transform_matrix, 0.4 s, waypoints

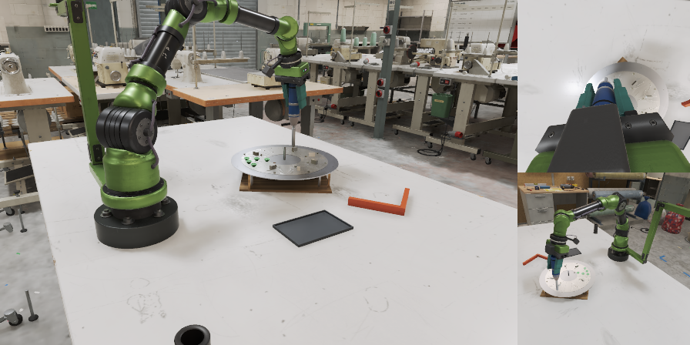R 549 170 195, 28 9 -96, 31 -95 0, 37. Camera -172 -743 401, 51 79 -35, 84 -54 1
matrix: 0.910 0.305 0.280 0.549 0.292 -0.952 0.088 0.170 0.293 0.002 -0.956 0.195; gripper: 0.037

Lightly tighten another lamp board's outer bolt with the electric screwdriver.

matrix: 0.915 0.305 0.263 0.547 0.293 -0.952 0.084 0.171 0.276 0.000 -0.961 0.190; gripper: 0.000
